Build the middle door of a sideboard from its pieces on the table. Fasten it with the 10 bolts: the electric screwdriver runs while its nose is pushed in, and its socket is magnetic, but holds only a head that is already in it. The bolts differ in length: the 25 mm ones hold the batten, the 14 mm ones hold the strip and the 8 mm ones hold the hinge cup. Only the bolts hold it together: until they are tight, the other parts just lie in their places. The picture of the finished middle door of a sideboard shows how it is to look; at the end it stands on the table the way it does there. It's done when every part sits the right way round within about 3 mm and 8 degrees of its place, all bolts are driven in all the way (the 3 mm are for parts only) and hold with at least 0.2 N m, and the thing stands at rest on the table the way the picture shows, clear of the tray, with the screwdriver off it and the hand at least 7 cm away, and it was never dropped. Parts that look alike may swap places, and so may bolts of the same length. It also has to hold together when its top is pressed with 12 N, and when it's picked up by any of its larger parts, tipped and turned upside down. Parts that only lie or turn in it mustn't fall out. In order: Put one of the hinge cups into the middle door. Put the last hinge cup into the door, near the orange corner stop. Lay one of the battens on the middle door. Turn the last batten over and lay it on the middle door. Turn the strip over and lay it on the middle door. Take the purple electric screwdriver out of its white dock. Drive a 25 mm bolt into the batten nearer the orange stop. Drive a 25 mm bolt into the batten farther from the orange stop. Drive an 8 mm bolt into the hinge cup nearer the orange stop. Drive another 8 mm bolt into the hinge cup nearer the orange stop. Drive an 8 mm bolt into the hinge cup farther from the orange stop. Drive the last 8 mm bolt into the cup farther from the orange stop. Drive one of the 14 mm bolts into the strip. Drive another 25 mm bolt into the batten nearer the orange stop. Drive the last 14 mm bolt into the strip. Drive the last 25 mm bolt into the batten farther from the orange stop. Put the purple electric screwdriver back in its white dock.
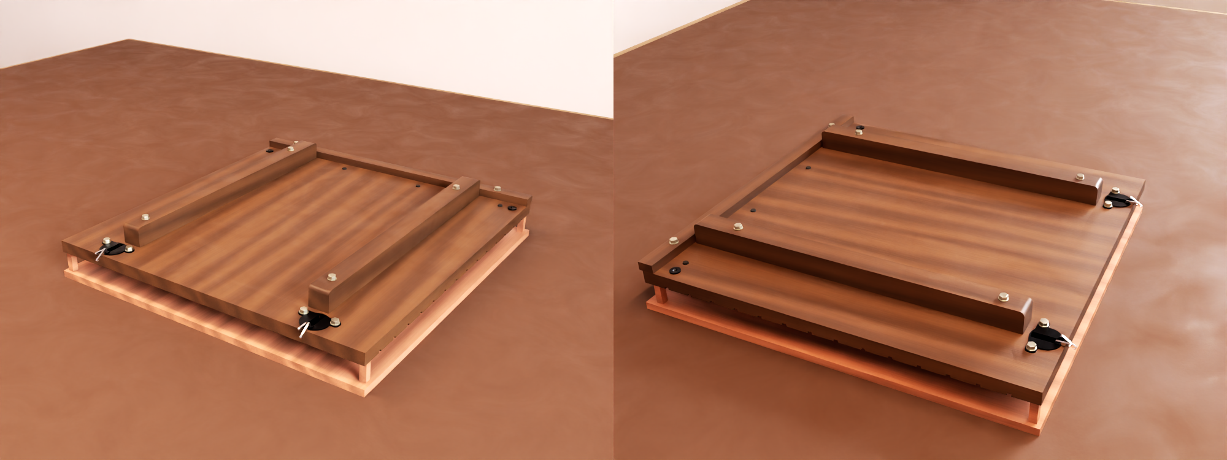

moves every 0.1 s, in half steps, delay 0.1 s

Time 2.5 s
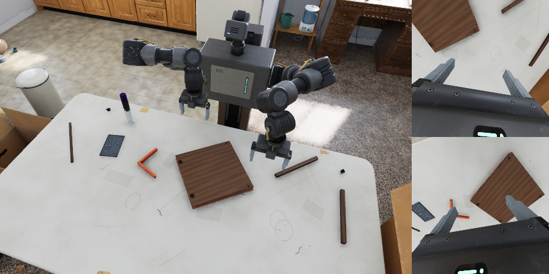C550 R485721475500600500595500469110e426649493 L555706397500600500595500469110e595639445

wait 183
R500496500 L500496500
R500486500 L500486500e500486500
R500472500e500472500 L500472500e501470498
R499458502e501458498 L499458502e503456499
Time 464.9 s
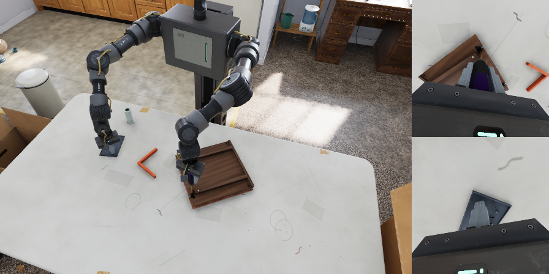C550 R374786471500600500412500452000e371683522 L482750406500600499411501546033e524657444

R501490503500518500514
R503488508500538500509
R505490513501560498500
R508494517501574498500
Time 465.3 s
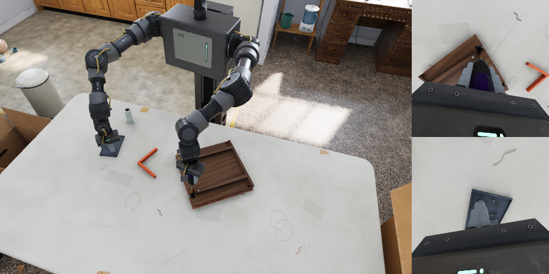C550 R374784472500600499405500470006e370682524 L482750406500600500411501546033e524657444

R508498517502568501500
R506500511502550501500
R505500504500530500500
hold
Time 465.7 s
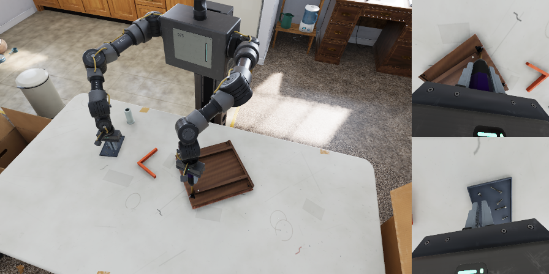C550 R376783475500600500401500513008e366684527 L482750406500600499411501546033e524657444

hold
R498502499
hold
hold
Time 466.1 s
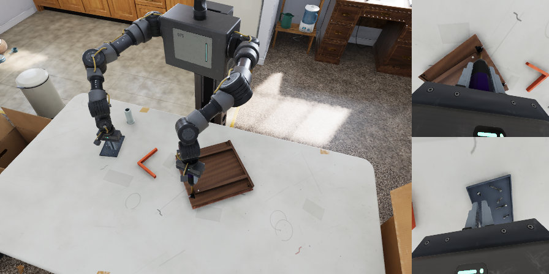C550 R376784476500600500401500515008e366685528 L482750406500600500411501546033e524657444

R501500498
hold
hold
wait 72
R498502499500494500500 L502510501
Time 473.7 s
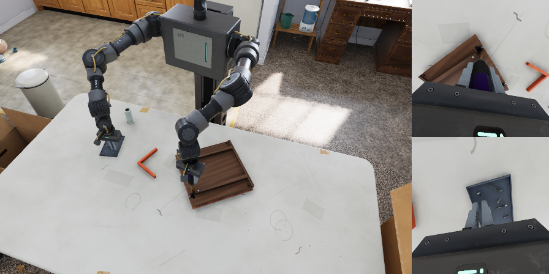C550 R376783476500600500401500515008e366684528 L482750406500600500411501546033e524657444

R496502498500486500500 L502506501
R493500497500470500500 L502500501e503510497
R492500494500454500500 L500492500
R489500495500444500500 L502476501
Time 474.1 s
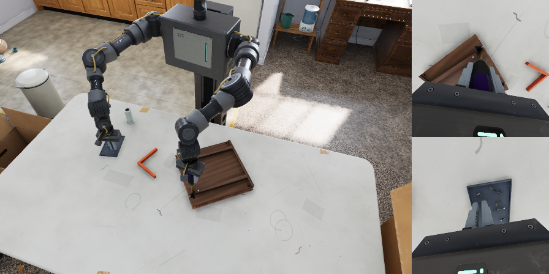C550 R375784475500600500400500500008e366684528 L482749406501600499411501546033e525657444

R489498495500440500500 L502454501
R492498498500452500500 L497430507
R495498502500468500500 L491424520
R497498503500484500500 L481434537
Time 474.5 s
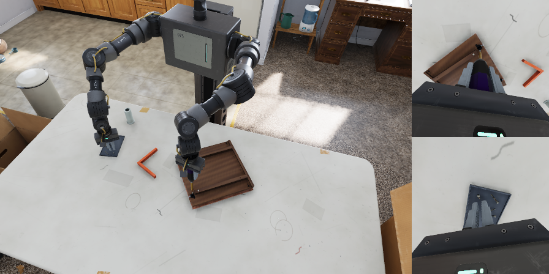C550 R373784474500600500407500463008e367681526 L482740406500600500411500546033e526652445

R498500499 L469446554
L460464568e492466512
L454470576
L451476583
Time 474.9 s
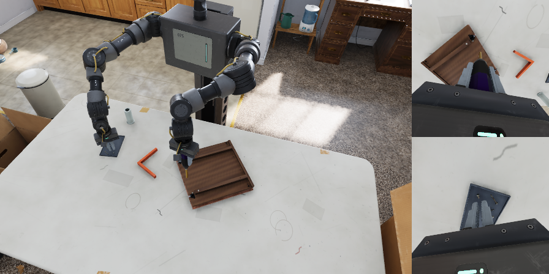C550 R372784474500600500409500459008e367681526 L475730418500600500411501546033e527644447

L448476589
L450478589e470474517
L451476588
L451474583e463470523
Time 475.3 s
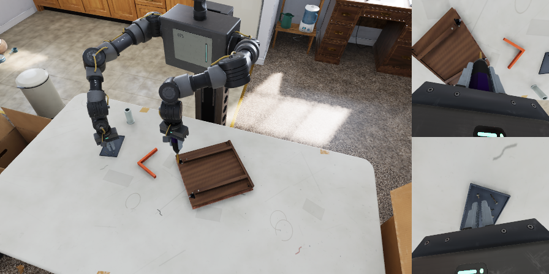C550 R372784474500600500409500459008e367681526 L464726435501600499411501546033e522640449

L452476581e458466529
L451476583
L451476588
R500498500 L453474584
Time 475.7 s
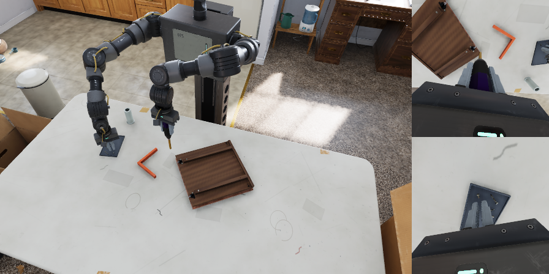C550 R372784474500600500409500459008e367681526 L454721453500600499411501546033e514633455

L454476582e452482533
L454478580
L454480580
L460488568
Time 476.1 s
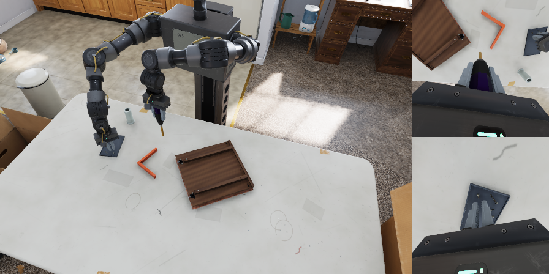C550 R372784474500600500409500459008e367681526 L444717470500600499411501546033e504630461

L470498550
L483504527
L492506514
L498504505
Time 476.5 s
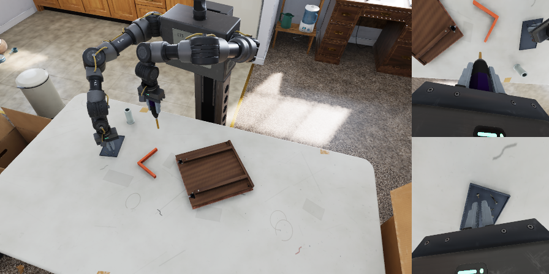C550 R372784474500600500409500459008e367681526 L438717479500600499411501546033e496630466

hold
L502498501
hold
hold
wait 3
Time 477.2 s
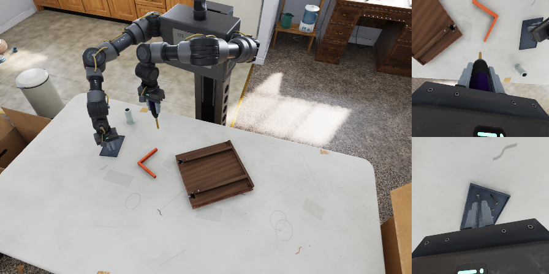C550 R372784474500600500409500459008e367681526 L438717479500600500411500546033e496631466

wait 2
R503502499
R504506495
R505508494
R502508495
R502508496
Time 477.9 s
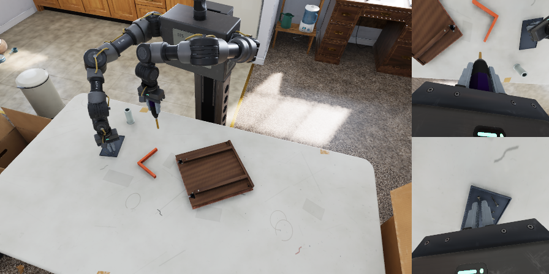C550 R373785473500600500409501459008e368682525 L438717479500600500411500546033e496631466

R501508498
R502510501
R502510501
R500508500
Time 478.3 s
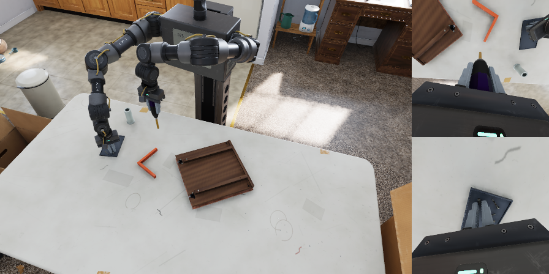C550 R373787473500600500409501459008e369684524 L438717479500600500411500546033e496631466

R500506500
R500506500
R500504500
R500500500
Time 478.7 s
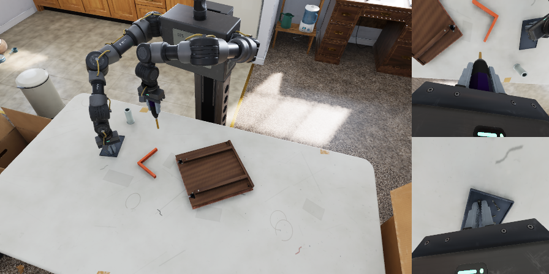C550 R373788473500600500409500459008e370685524 L438717479500600500411500546033e496631466

hold
hold
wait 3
R500500500500500500497
hold
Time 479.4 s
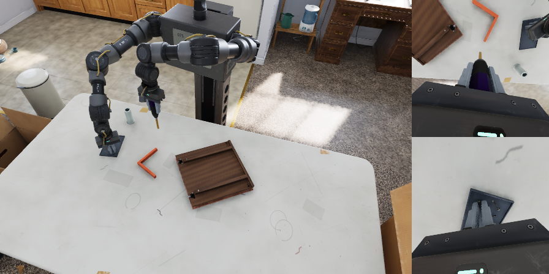C550 R373788473500600500409500459008e370685524 L438717479500600500411500546033e496631466

hold
hold
hold
R502500501500500500497
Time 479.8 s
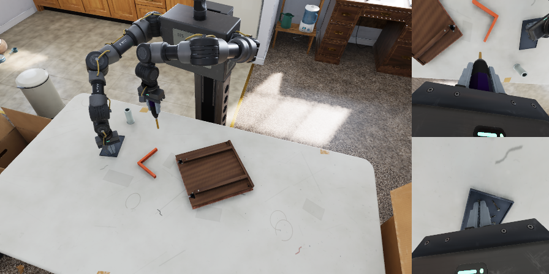C550 R373788473500600500409500459002e370685524 L438717479500600500411500546033e496631466

hold
hold
R500500500500500500506
hold
hold
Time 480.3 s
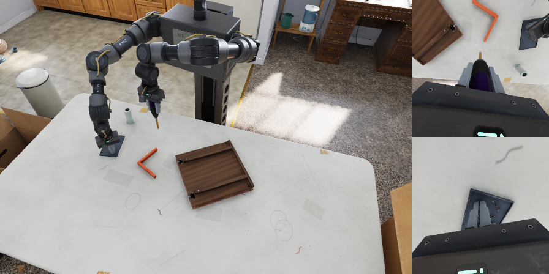C550 R373788473500600500409500459002e370685524 L438717479500600500411500546033e496631466

hold
R499494502 L498500499
R499482502 L496504498
R500462500 L494506499
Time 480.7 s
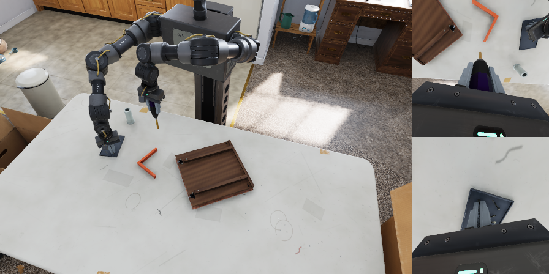C550 R373787473500600500409500459002e370684524 L438718479500600500411500546033e496631466

R503442499 L494506499
R513430500498496495500 L495506498
R528428502493492486500 L495508498
R553440504484486473500 L495506498
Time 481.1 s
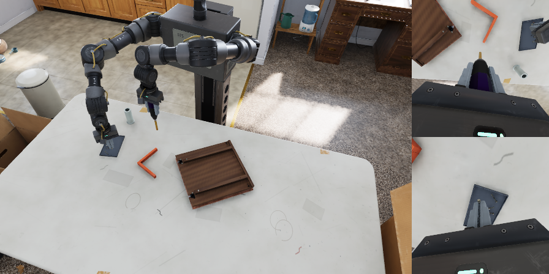C550 R375775473503600499410502457002e366677526 L436720478500600500411500546033e494632467

R578458507475478462500
R601474511467472452500
R618478510458468443500
R627478510452466441500
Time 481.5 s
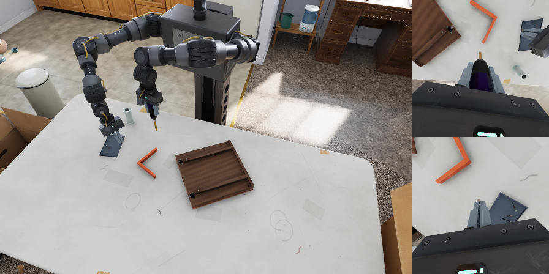C550 R392767474531593483421516441002e356675538 L436720478500600500411500546033e493633467

R625476511449470444500
R618476512447474447500
R615474513444476450500
R609474512445480453500
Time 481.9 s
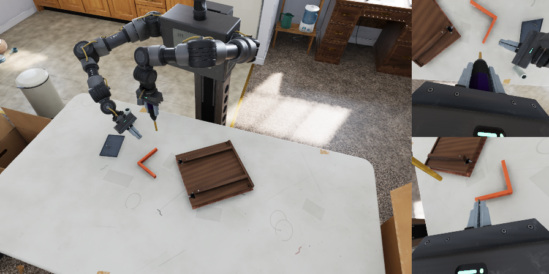C550 R417762476568564465442517420002e348689553 L436720478500600500411500546033e494633467

R598476512447486456500e513584534
R576482511457492465500
R555488510469494477500
R532492508482496487500
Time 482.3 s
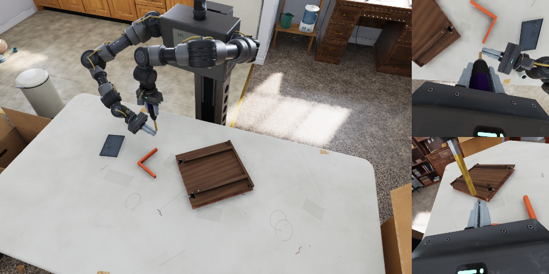C550 R435758479585530456453503412002e350705560 L436720478500600500411500546033e494633467

hold
R504500502499500497500
hold
hold
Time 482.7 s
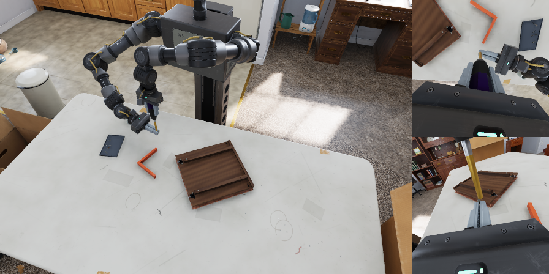C550 R438757479586524456454500411002e351709562 L436720478500600500411500546033e494633467

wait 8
L501498503
L503498503
L506500505
L509502504
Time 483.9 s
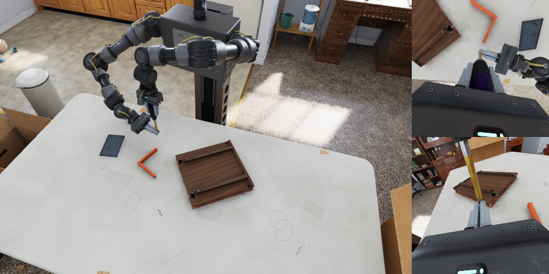C550 R438757479586524456454500411002e351709561 L436721479500600500411500546033e494633467

L507504503
L504506502
L502508501
L502510501
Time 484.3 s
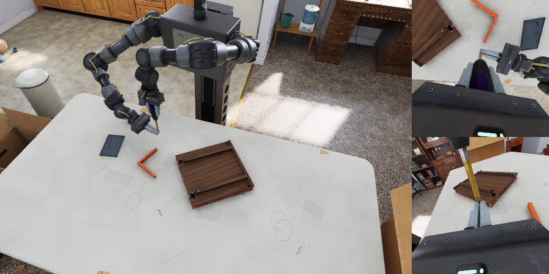C550 R438757479586524456454500411002e351709561 L437722479500600500411500546033e494634466

R500498500497500497500 L502510501
R503496499493500490500 L502510501
R503496499490500482506 L499508502
R503494499488500477500 L499508502
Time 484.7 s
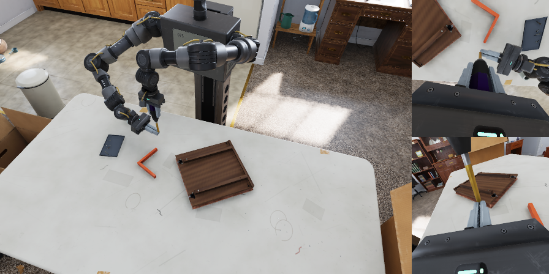C550 R438758479587520455454500411003e352710562 L437724479501600499411501546033e494635465

R503494499488500477500 L499508502
R503494497489500482500
R503494499492500488500
R503494499 L502504501
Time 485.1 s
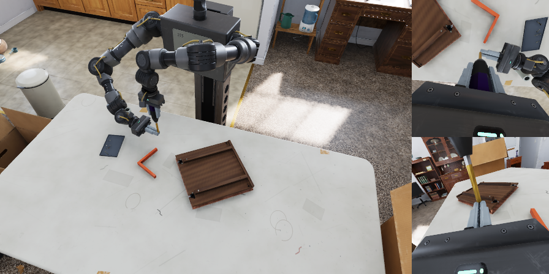C550 R438757479589505454454500411003e355717564 L437725479501600499411501546033e493636465

L502504501
R500496500
L502500501
L502500501
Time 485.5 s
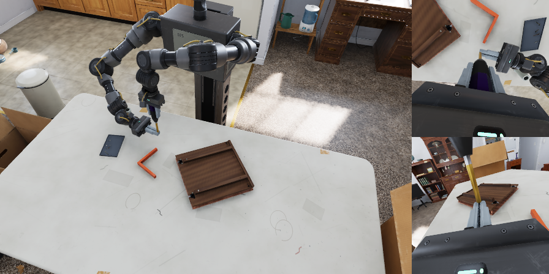C550 R438757479589504454454500411003e355719564 L437725479499600500411500546033e494636465

L502496501
L502494501
L504494502
hold
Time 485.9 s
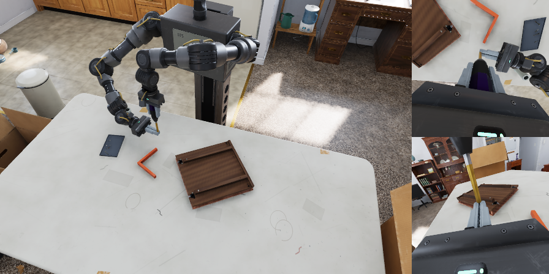C550 R438757479589503455455500411002e355719564 L437723479500600499411500546033e494635465

L502498501
hold
hold
hold
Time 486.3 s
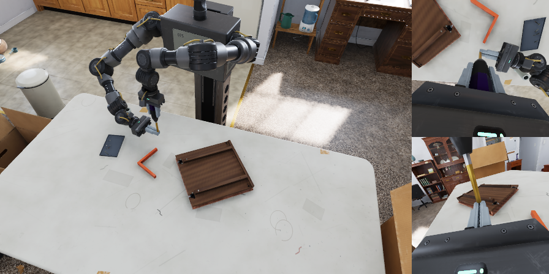C550 R438757479589503455455500411002e355719564 L437723479500600499411500546033e494635465

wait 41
R500500500500500500514
R500500500500500500512
hold
hold
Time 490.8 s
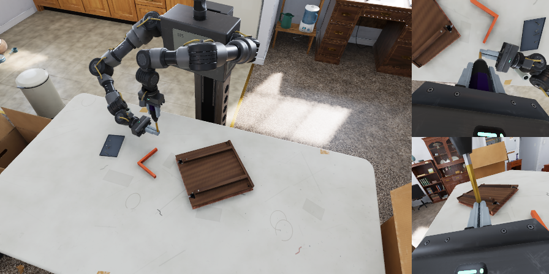C550 R438757479589503455455500411002e355719564 L437724479500600499411500546033e494635465

hold
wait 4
R498500504
R491500505499500502500
R479502508500500504500 L500496500
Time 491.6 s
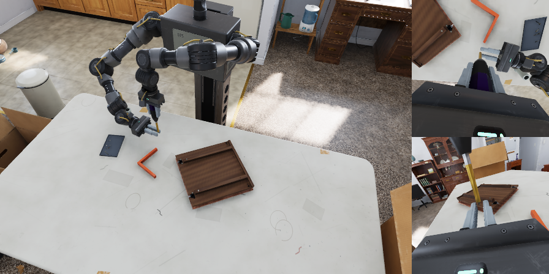C550 R438757479589503455455500411014e355719564 L437724479500600500411500546033e494635465

R461506508500500515496 L501494494
R441514508500498529500 L502494481
R421524504499494546500 L505498460
R407534497499490561500 L509502438
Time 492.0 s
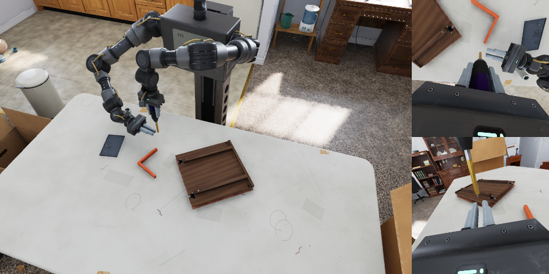C550 R430759481588513455455495411010e351713566 L437723477500600500411501546033e494635465

R400538492498486572500 L511506419
R393540493500482577500 L512510407
R392540495504478577500 L514514403
R392540497507476576503 L517516405
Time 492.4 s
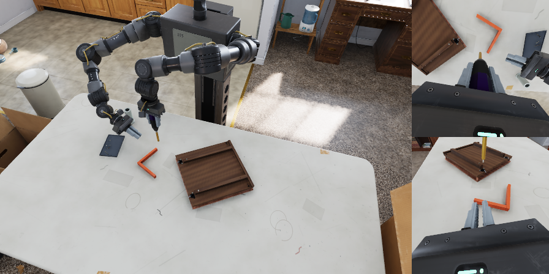C550 R409766480576552462471475408010e346694561 L439725462501600500411500546033e498637462

R390538496510472575500 L524516405
R390536496512468574496 L527514411
R391532494517464569500e551436407 L532514416
R392530497518464566500 L536514416e515512487
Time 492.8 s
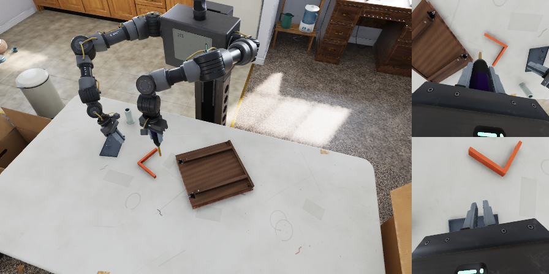C550 R386774479545587478504473404013e350678547 L444729442500600500411500546033e501641458

R398528497521466560500 L544516414
R418526497517472550500 L549512417
R445530499513480534500 L556520426
R470522499509488519500 L558514430
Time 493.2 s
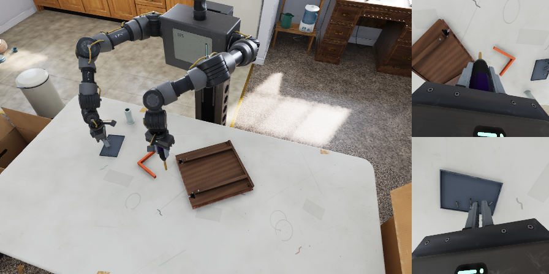C550 R365780478509599496534493406008e362670530 L452732425500600500411500546033e504644455

R489514499505496509500 L563516439e535524476
Re511498490 L572516443
L580518446
L583518454
